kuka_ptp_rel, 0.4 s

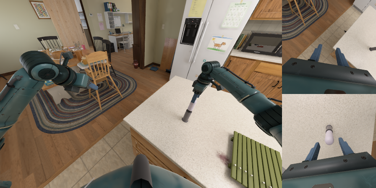R joints 69 41 -55 65 66 -101 -28, 571 -352 231, 0 0 -100, -70 71 0, 62. L joints 49 50 -26 125 55 -98 -144, 491 246 374, 64 -11 -76, -17 -98 0, 45. Torso joints 455. Base. Head 0 39. Camera 115 0 634, 78 0 -63, 0 -100 0

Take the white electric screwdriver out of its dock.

R: PTP_REL {A1 -3.08, A2 -0.64, A3 -0.39, A4 -1.18, A5 -1.10, A6 3.67, A7 -0.52}
